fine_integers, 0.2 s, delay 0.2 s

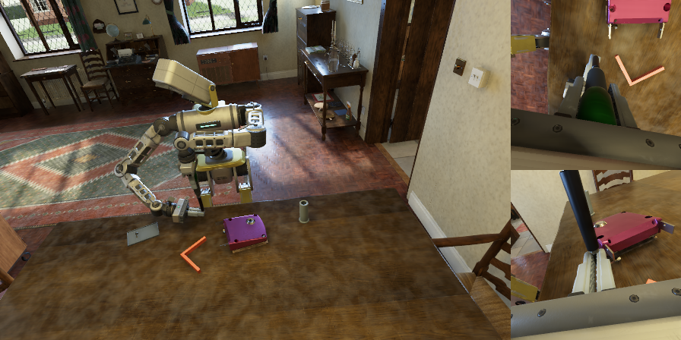R 368 -85 102, 15 97 -19, 99 -16 -1, 5. L 370 -77 276, 0 1 -100, 100 -8 0, 34. Base. Camera 1372 162 987, -82 2 -57, 10 99 -11
36808,-8466,10179,-14820,-12508,-12083,484,36969,-7706,27562,-23054,-21259,-97,3411,0,0,0

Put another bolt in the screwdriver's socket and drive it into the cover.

36743,-8356,9780,-14778,-12472,-12112,0,36925,-7686,27365,-23048,-21236,-108,2416,8,-5,-1
